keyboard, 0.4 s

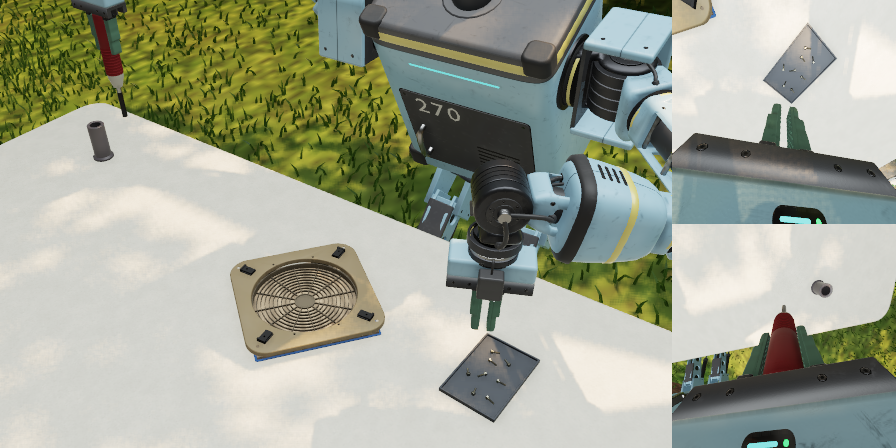R -475 530 1311, 0 100 0, -80 0 60, 35. L 190 679 666, 1 100 -1, 98 -1 -20, 10. Base. Camera 837, -1 61 80, 100 2 0

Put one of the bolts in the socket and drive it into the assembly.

R> x35 L> d20 f35 w5 q27
